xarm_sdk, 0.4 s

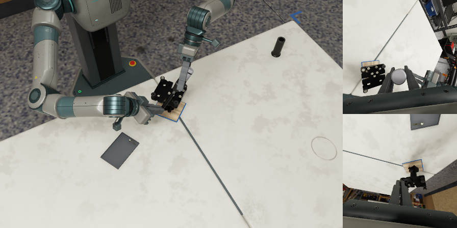R 698 -110 953, 0 69 -73, -100 -1 -1, 4. L 706 -12 1047, 28 -46 -84, 53 -65 54, 33. Base. Camera 1322 -527 2128, -42 32 -85, 59 81 1
right.set_servo_cartesian([698.4, -110.3, 952.7, -179.2, 43.5, -88.8])
right.set_gripper_position(25)
left.set_servo_cartesian([706.1, -12.4, 1046.6, 147.2, 3.7, 37.1])
left.set_gripper_position(218)
base.move(0.0, 0.0, 0.0)

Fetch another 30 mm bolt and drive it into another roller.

right.set_servo_cartesian([697.5, -112.6, 949.9, -179.3, 43.5, -88.8])
right.set_gripper_position(125)
left.set_servo_cartesian([706.2, -11.0, 1049.0, 147.5, 3.6, 37.0])
left.set_gripper_position(118)
